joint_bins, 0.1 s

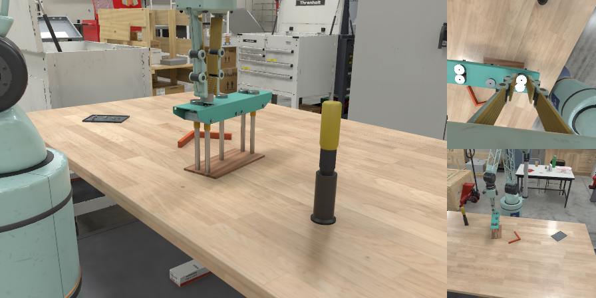R joints 45 8 136 0 36 62, 343 -312 219, 0 1 -100, -96 29 0, 30. Torso joints 6. Base. Camera -567 -690 371, 90 33 -30, 35 -94 0

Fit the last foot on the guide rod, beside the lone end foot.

128 129 128 128 127 128 1 128 128 128 128
